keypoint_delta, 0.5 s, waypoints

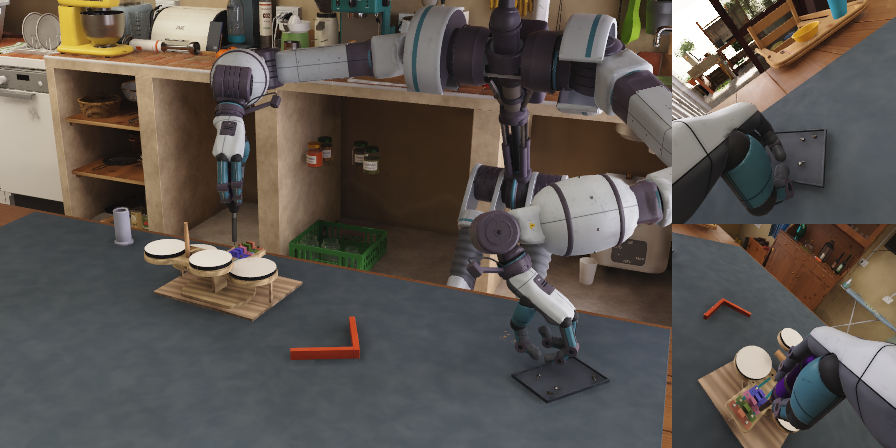R -224 579 1657, 0 100 1, -11 1 -99, 25, tips 22 36 152, 34 81 154, 9 82 153. L 384 759 1250, 0 100 -4, -87 2 50, 0, tips 24 -45 133, 27 -72 136, 8 -54 93. Base. Camera 1547, 0 37 93, 100 0 0

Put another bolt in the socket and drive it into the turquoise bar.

R499506501499500485502500514t502528490i498489497m500484493 L500500500i500500500m500500500 B500500500
